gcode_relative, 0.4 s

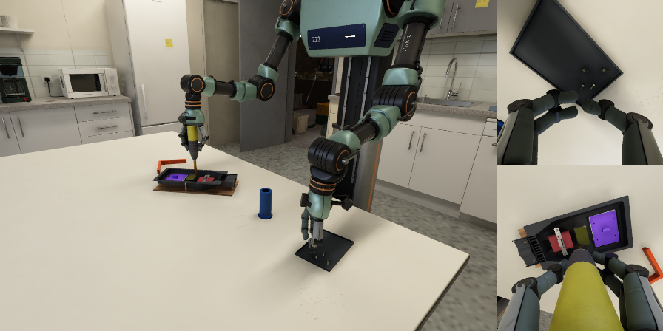R 520 -313 919, 4 -1 -100, 50 -86 3, 27, tips 0 -22 145, 12 24 146, -12 21 146. L 509 261 797, 6 -7 -100, 65 76 -1, 5, tips 0 11 129, 12 -11 131, -12 -10 131. Base. Camera 996 618 1221, -59 -73 -35, -78 63 0

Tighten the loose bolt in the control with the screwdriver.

T1 G91 G1 X0.0 Y0.0 Z0.0 A0.0 B0.0 C0.0 S12.8
T2 G91 G1 X0.0 Y0.0 Z0.0 A0.0 B0.0 C0.0 S4.8
